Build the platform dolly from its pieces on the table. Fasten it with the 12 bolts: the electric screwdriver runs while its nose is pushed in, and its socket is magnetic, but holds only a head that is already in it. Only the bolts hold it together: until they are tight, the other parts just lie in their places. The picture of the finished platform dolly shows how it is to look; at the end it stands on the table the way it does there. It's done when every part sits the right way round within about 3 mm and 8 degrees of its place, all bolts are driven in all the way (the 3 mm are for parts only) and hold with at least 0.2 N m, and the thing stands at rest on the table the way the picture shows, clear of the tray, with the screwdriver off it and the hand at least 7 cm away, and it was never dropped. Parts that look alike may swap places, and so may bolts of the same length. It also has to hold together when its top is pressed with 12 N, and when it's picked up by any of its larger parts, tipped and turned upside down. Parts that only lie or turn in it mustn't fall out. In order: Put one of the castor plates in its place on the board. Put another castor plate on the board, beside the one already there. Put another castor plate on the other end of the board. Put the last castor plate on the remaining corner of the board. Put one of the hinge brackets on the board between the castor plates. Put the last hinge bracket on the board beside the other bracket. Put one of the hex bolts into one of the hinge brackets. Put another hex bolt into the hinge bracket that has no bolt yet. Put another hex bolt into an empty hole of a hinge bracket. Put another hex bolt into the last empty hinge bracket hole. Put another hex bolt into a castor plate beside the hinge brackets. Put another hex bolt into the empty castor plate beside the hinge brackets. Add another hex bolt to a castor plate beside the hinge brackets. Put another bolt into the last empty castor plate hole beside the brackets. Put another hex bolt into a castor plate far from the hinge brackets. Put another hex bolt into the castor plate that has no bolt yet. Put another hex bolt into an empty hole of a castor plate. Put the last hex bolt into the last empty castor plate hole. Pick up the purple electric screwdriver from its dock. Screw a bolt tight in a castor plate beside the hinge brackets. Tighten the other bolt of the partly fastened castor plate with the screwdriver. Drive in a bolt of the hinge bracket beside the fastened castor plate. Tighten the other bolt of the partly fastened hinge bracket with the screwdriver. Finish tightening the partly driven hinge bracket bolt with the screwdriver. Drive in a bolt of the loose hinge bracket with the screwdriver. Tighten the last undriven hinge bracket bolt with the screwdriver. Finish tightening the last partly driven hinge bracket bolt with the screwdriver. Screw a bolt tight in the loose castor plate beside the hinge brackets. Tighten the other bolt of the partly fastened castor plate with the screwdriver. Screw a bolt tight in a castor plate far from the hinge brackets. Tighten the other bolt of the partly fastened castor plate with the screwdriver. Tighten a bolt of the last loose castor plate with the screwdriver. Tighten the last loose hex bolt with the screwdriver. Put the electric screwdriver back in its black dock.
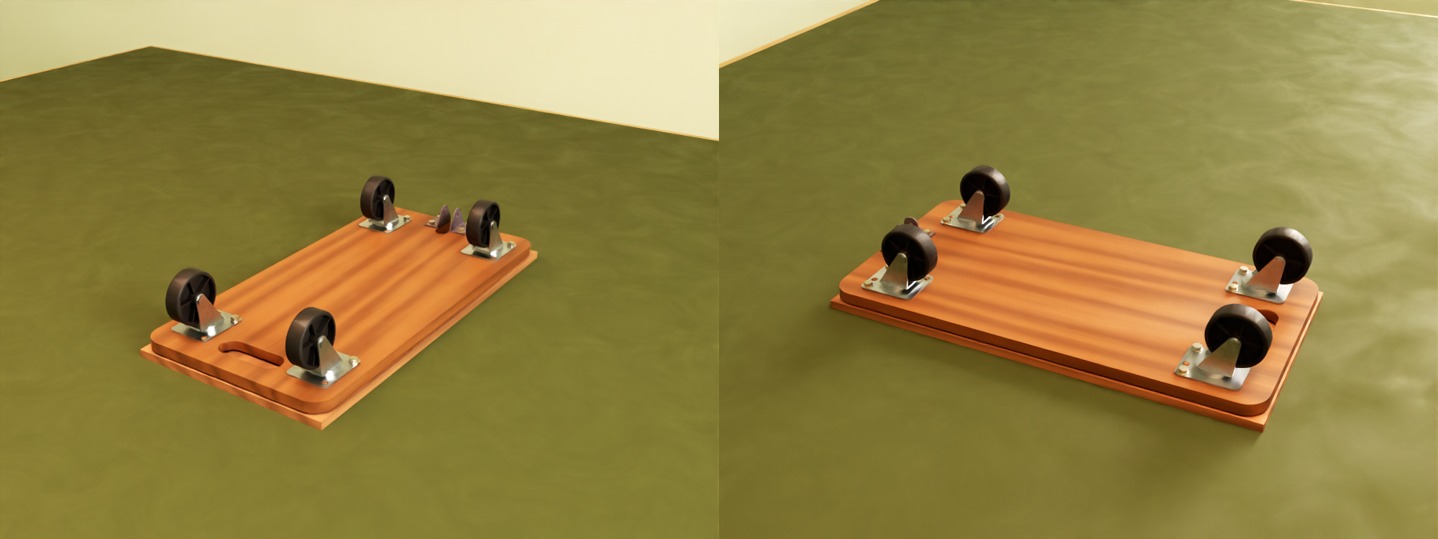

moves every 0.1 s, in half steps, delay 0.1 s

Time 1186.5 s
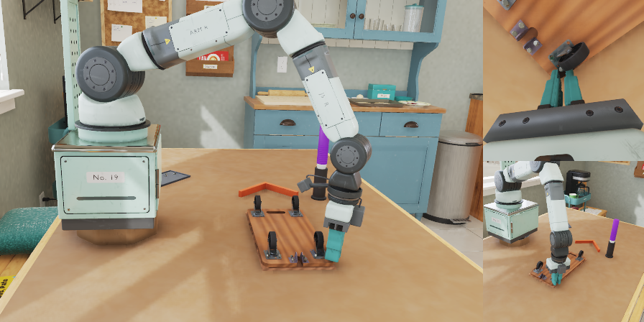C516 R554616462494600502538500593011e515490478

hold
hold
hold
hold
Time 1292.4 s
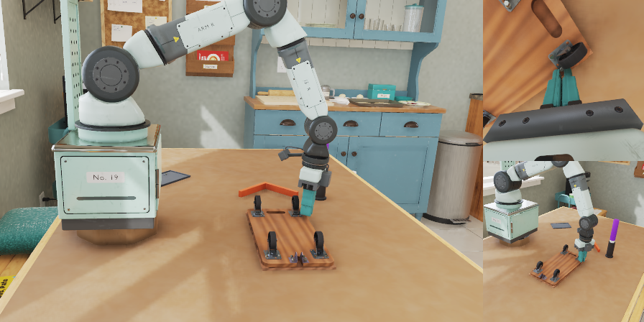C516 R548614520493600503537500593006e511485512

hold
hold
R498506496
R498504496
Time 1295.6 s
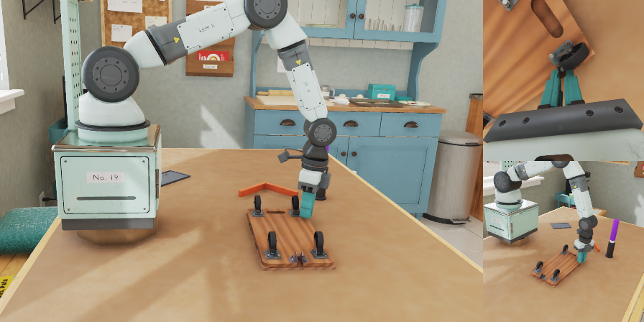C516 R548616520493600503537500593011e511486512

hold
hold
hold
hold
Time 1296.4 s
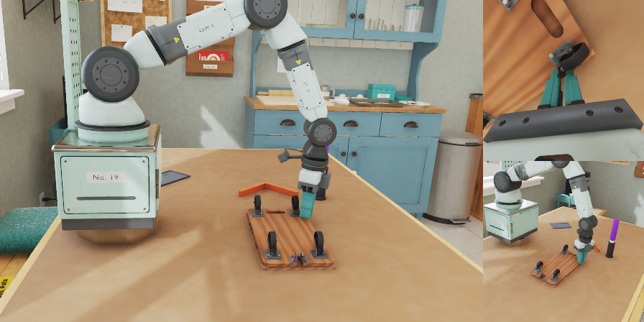C516 R548615520493600503537500593011e511486512

hold
hold
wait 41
R500494500
R502484499
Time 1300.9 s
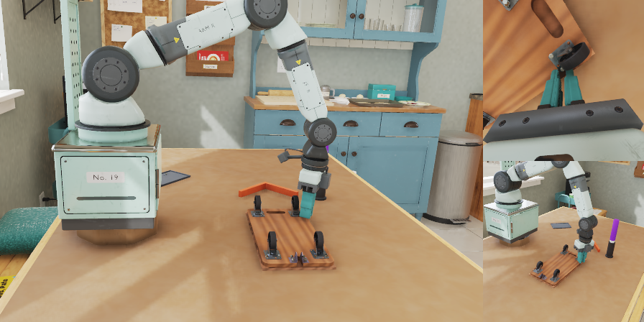C516 R548615520493600503537500593011e511486512

R504466503500498500500
R504450509501492502500
R498444532504474505500
R487444560510452506500
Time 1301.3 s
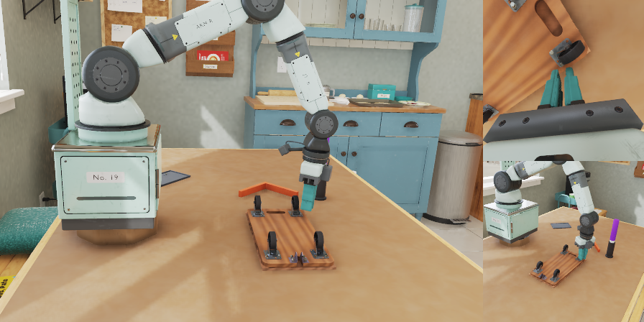C516 R548606523492600504528499596011e508480512

R475456581513434509500
R466466592516424510500
R456476599517420512500
R448480600519420511500
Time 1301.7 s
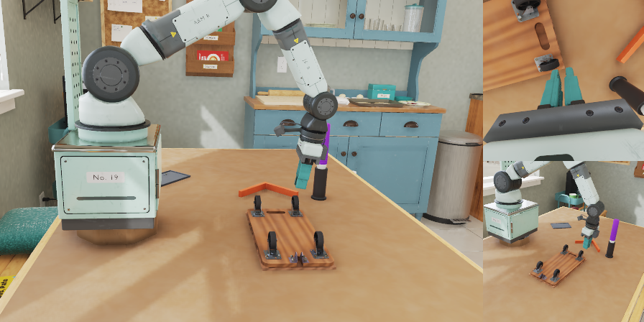C516 R541598541482598507477489597011e506477513

R444484600520418510500
R446488595523418511500
R441492590523420511500
R434492589524418513500
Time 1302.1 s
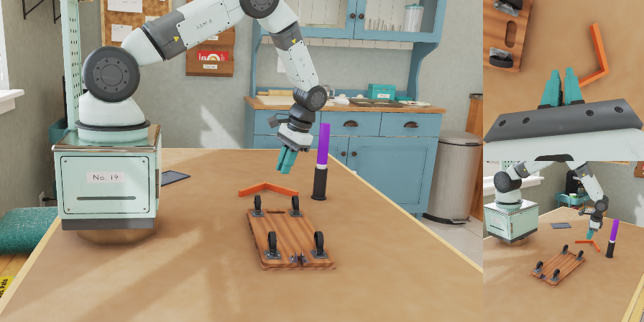C516 R531595559471595508433474569011e507481517

R428494586525418515500
R423498579527420514500
R417498573528424513500
R412496571527424516500
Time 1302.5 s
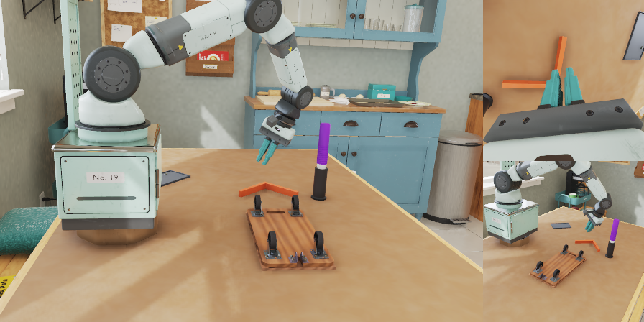C516 R515594577458591504410458513011e508488523

R410498568528424517500
R412500567531422518500
R412502562532424520500
R409504555532426520500
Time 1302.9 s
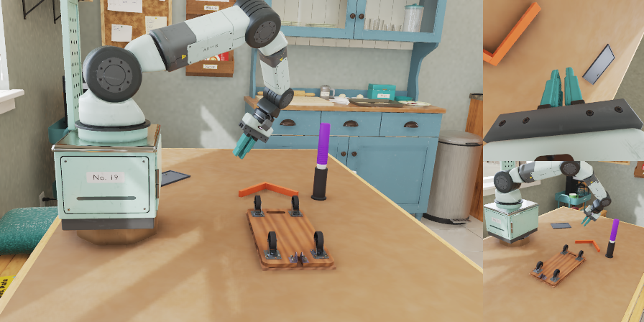C516 R497594591447584495426450455011e508497532

R407506547531428523500
R407508542532430525500
R403514538533432526500
R396520537534430528500
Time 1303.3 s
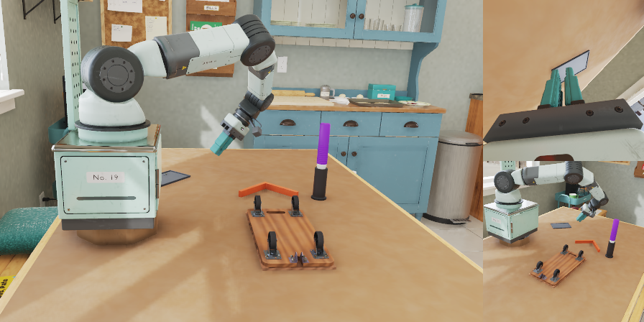C516 R474596602437576481476459412011e505509543

R398524532532432529500
R401524525533436531500
R401528521531438532500
R402534518529442533500
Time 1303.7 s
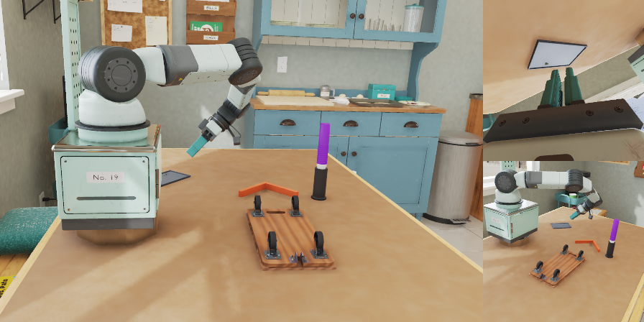C516 R455600607434568468523478405011e497524555

R418536513524454526500
R443534505516468519500
R466522503510482511500e478536515
hold
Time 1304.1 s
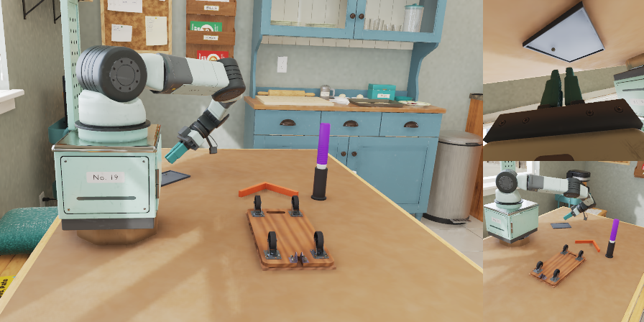C516 R440607609434562457554498416011e488535562

R500502500
R500500500500500500500
R500500500
hold
hold
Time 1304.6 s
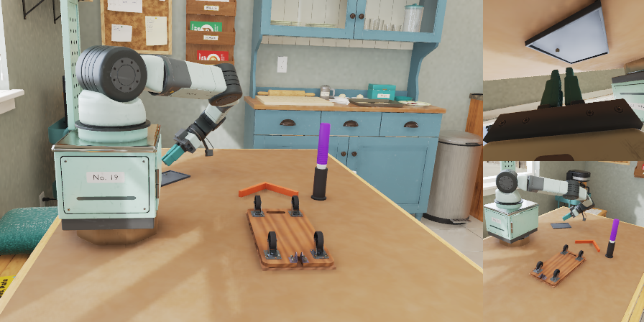C516 R439608610434562457555500416011e488536562

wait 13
R500504500
R498514501
R496524502
R496528502
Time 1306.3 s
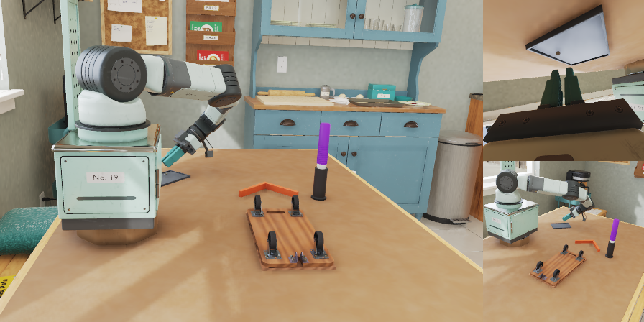C516 R439611610434562457555500416011e487537563

R498528501
R498522501
R498516501
R498510501
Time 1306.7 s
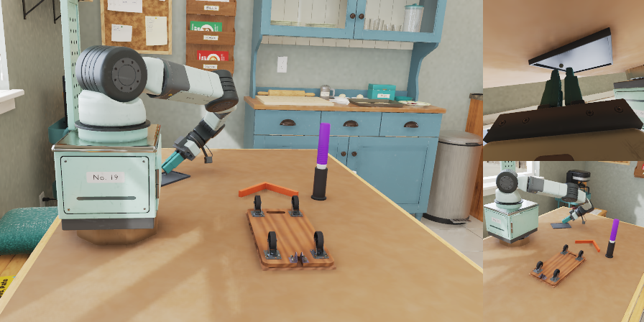C516 R438615610434562457555500416011e485541564

R498506501
hold
R500504500
hold
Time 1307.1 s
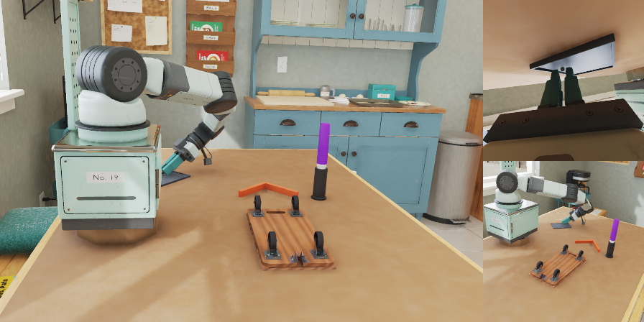C516 R438616610434562457555500416011e485541564

R502502499500500500489
hold
hold
hold
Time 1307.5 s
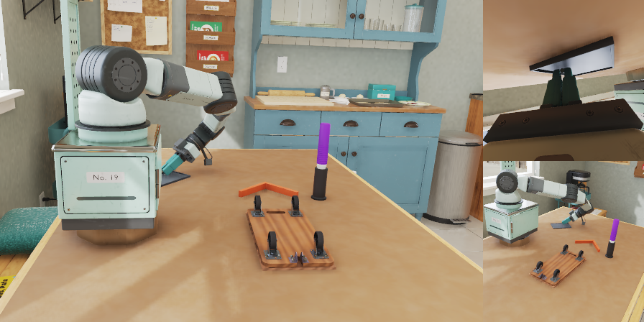C516 R438616610434562457555500416006e485542564

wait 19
R500496500
R502482499
R510462497504502498500
R529444491508502498500
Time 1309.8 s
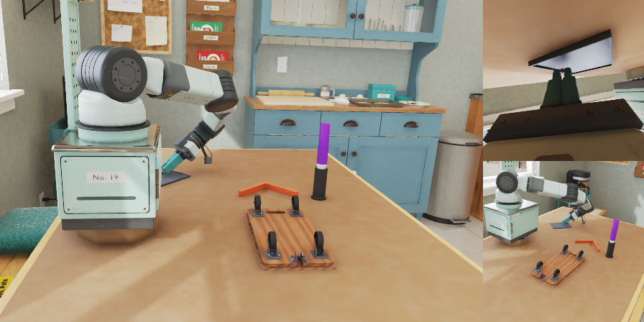C516 R440611609434563459554501416006e487538563

R549436481513504498500
R568440472518506496500
R577454463521506492500
R582462458522506491500
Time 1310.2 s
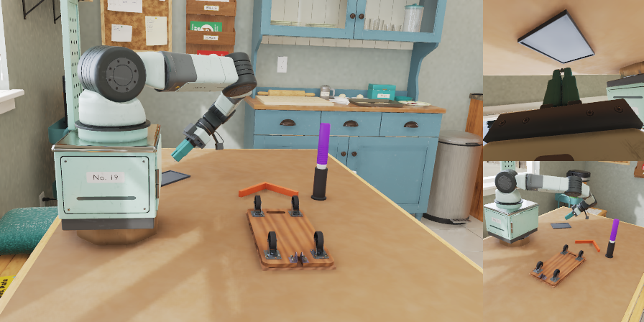C516 R454600603436571470551510414006e502524550

R583468456524506491500
R585472446523506489500
R581478439520506486500e548452397
R582482434519506484500
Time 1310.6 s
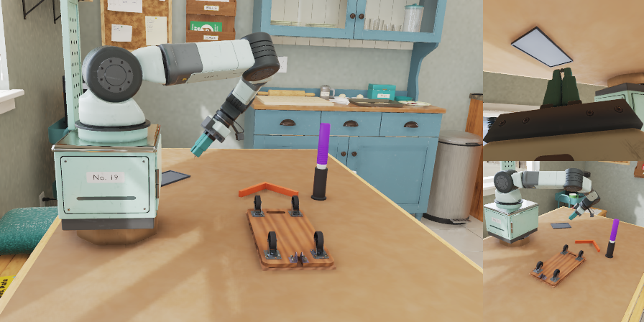C516 R470595593441579484548519415006e513512529

R580486431521504483500
R577490430520504482500
R575492426517504481500
R572492423515504480500
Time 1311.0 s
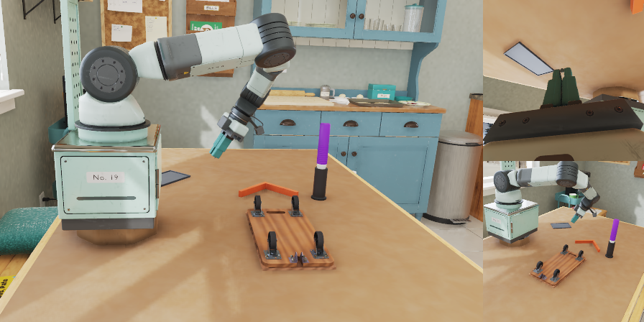C516 R486592578451587498549525416006e518502507

R568492421514502478500
R561498415511502477500
R551504409508502476500
R544506403508502474500
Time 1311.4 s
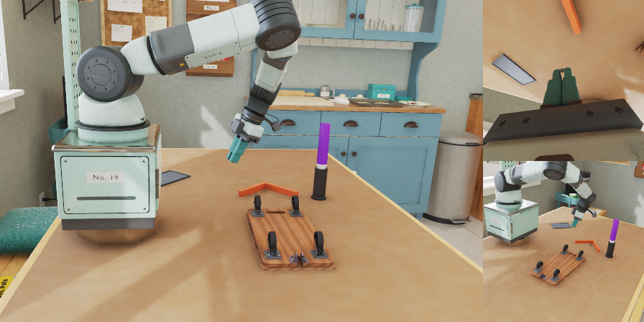C516 R500592560467594507551524418006e516492487

R539508401505502473500
R535514401501500475500e469454435
R532522400499500474500
R527528398496500473500
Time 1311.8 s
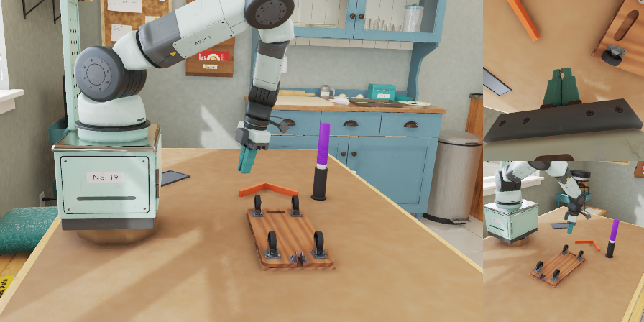C516 R507595538486599509555516418006e510481474

R519534400494500474500e474464479
R509546404491500478500
R501552420491500482500
R499550443494500487500
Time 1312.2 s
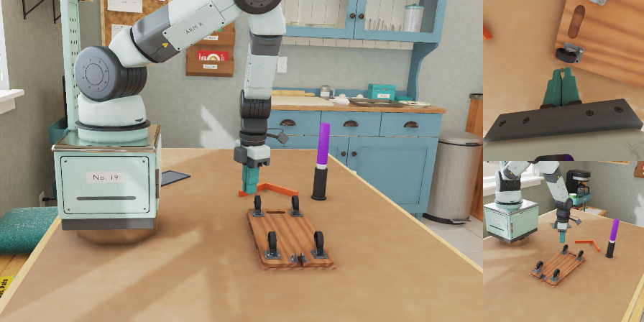C516 R510606517503600504556502417006e507477471

R500542467496500491500
R500522487
hold
R502500499
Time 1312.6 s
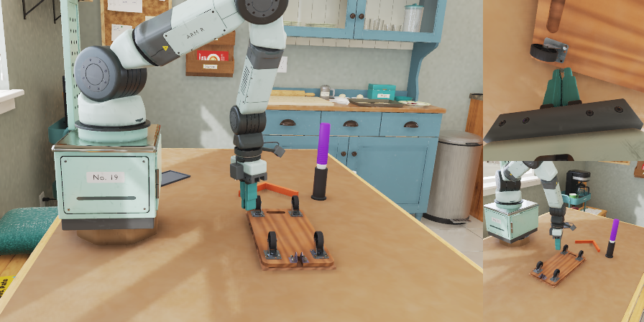C516 R510610515506600503556499417006e509482470

hold
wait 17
R502504504
R503512507
R506518508
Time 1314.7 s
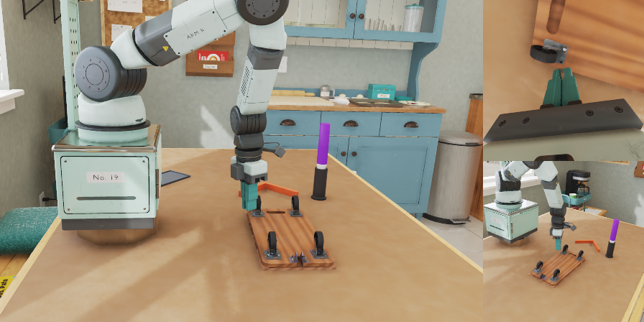C516 R510611515506600503556499417006e510483470

R506518508
R504516505
R504510503
R501506502
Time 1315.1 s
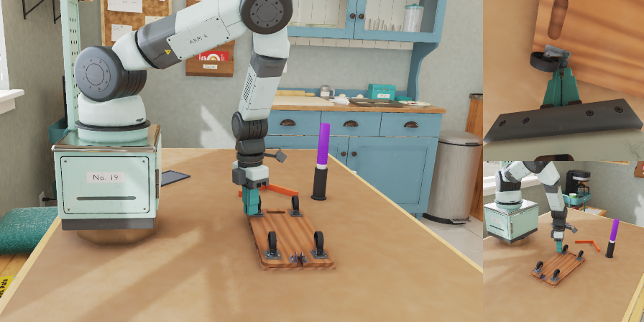C516 R511614516506600502556499417006e512487471

hold
hold
hold
hold
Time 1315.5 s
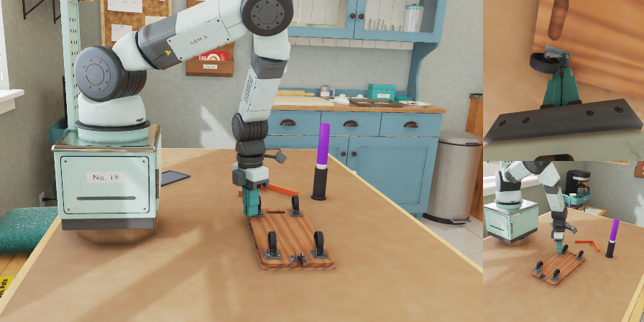C516 R511614516506600503556499417006e512487471

hold
hold
R502502499
hold
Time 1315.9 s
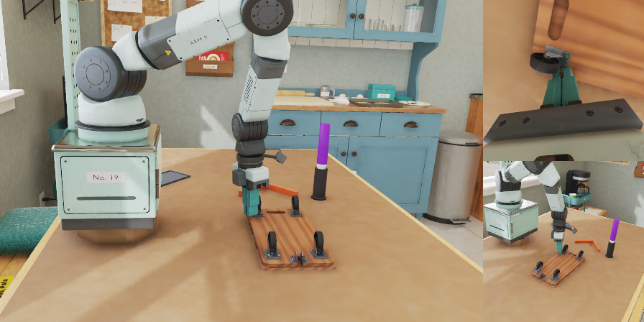C516 R511614516506600503556499417006e512487471

R502504499
hold
R500502500
R500502500
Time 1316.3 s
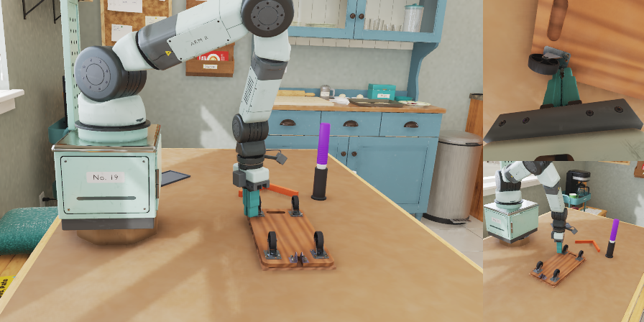C516 R512615516506600502556499417006e512487471

hold
R500502500
hold
R501502502
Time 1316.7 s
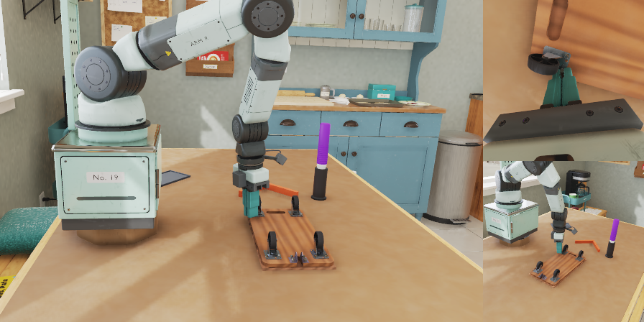C516 R511615516506600502556499417006e512488471

R500502500
R500504500
hold
R500504500
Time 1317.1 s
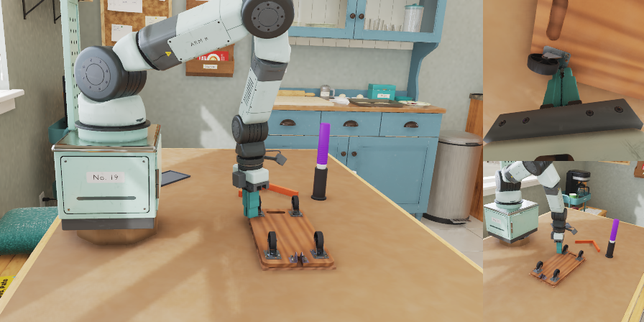C516 R511615516506600503556499417006e512488471

hold
hold
hold
hold
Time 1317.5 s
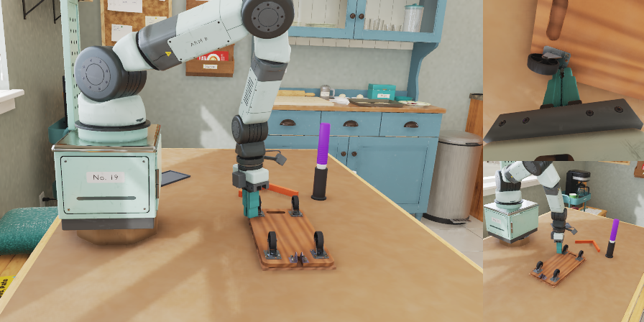C516 R511615516506600503556499417006e512488471

hold
hold
hold
R500500500
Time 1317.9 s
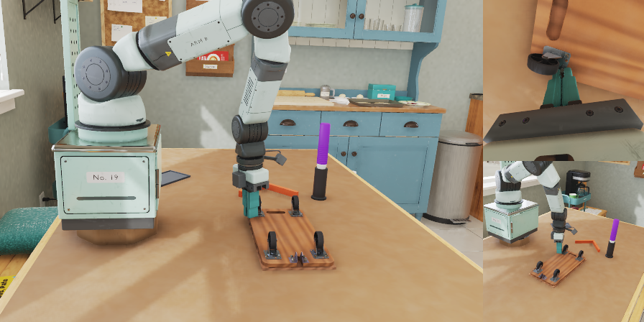C516 R511615516506600503556499417006e512488471

R500496500
hold
R500500500
hold
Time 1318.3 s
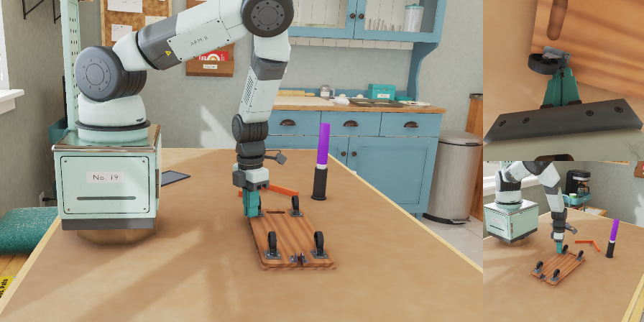C516 R511615516506600503556499417006e512488471

R502502499
R500502500
hold
hold
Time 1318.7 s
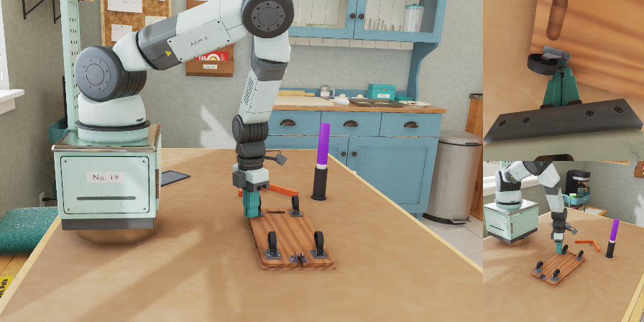C516 R511615516506600503556499417006e512488471

hold
hold
R500502500
hold
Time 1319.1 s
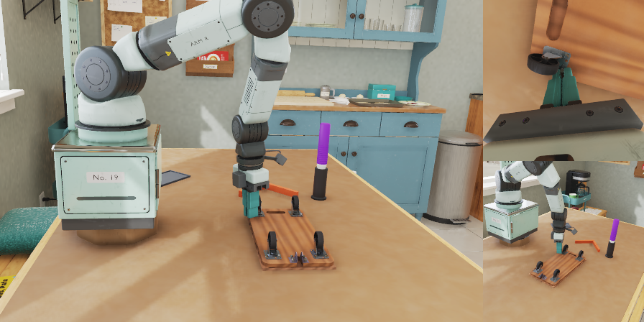C516 R511615516506600503556499417006e512488471

hold
hold
hold
hold
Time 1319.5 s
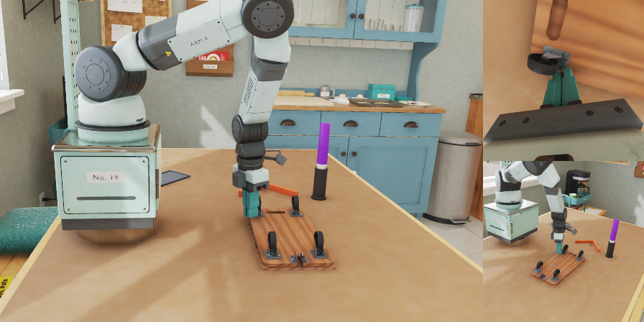C516 R511615516506600503556499417006e512488471

hold
hold
hold
R500504500
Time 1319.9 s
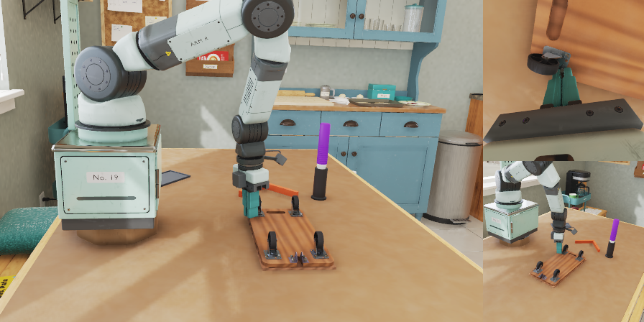C516 R511615516506600503556499417006e512488471

R499506498500500500514
R499506498500500500505
hold
hold
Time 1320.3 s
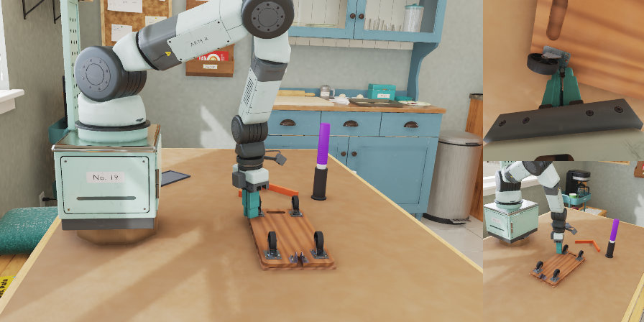C516 R511616516506600503556499417011e512489470

hold
hold
hold
hold
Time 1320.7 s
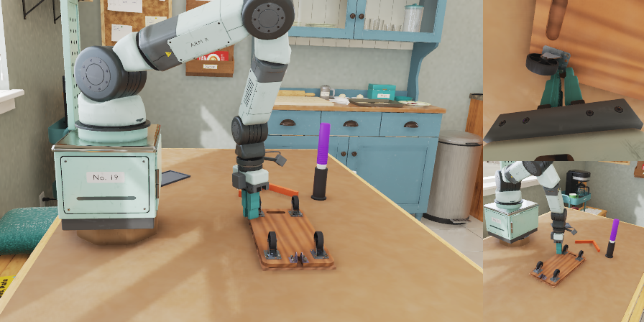C516 R511616516506600502556499417011e512489471

hold
hold
hold
hold
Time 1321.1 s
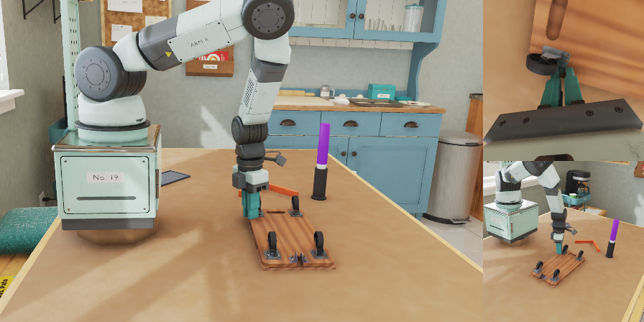C516 R511616516506600502556499417011e512489471

hold
hold
hold
hold
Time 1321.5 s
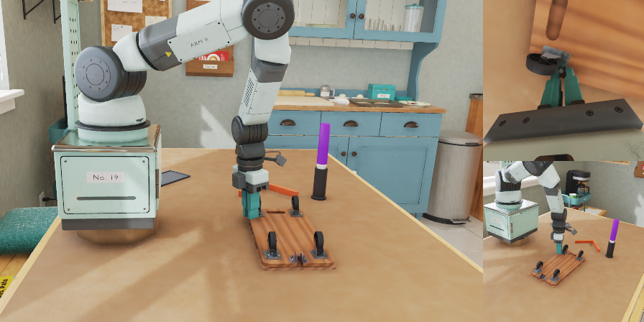C516 R511616516506600502556499417011e512489471

hold
hold
hold
hold
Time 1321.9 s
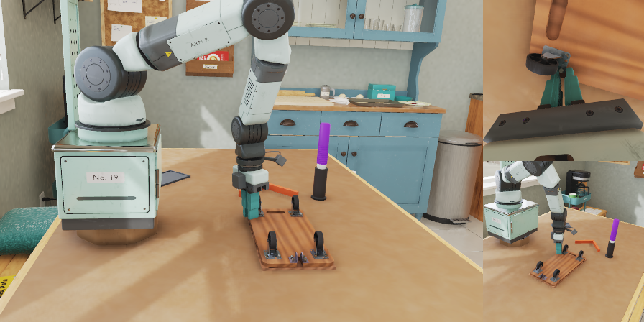C516 R511616516506600503556499417011e512489471

hold
hold
hold
hold
